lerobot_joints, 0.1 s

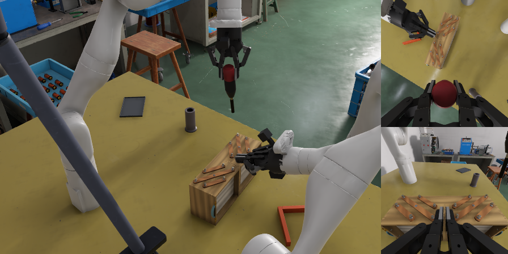R joints -11 47 -19 121 -74 57 -18, 389 -33 164, -13 92 -38, 99 14 0, 4. L joints 18 34 8 56 -19 101 -42, 520 129 339, -24 -21 -95, -49 87 -6, 35. Camera -348 -544 945, 57 56 -60, 68 -73 -4
{"right_j1.pos": -11.4, "right_j2.pos": 46.7, "right_j3.pos": -18.6, "right_j4.pos": 121.4, "right_j5.pos": -73.8, "right_j6.pos": 57.4, "right_j7.pos": -17.7, "right_grip.pos": 5, "left_j1.pos": 18.0, "left_j2.pos": 34.3, "left_j3.pos": 7.6, "left_j4.pos": 56.0, "left_j5.pos": -18.9, "left_j6.pos": 101.3, "left_j7.pos": -42.1, "left_grip.pos": 41}

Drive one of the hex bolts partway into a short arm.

{"right_j1.pos": -11.4, "right_j2.pos": 46.7, "right_j3.pos": -18.6, "right_j4.pos": 121.4, "right_j5.pos": -73.8, "right_j6.pos": 57.3, "right_j7.pos": -17.7, "right_grip.pos": 8, "left_j1.pos": 18.7, "left_j2.pos": 33.5, "left_j3.pos": 8.4, "left_j4.pos": 57.0, "left_j5.pos": -23.0, "left_j6.pos": 100.0, "left_j7.pos": -51.1, "left_grip.pos": 24}
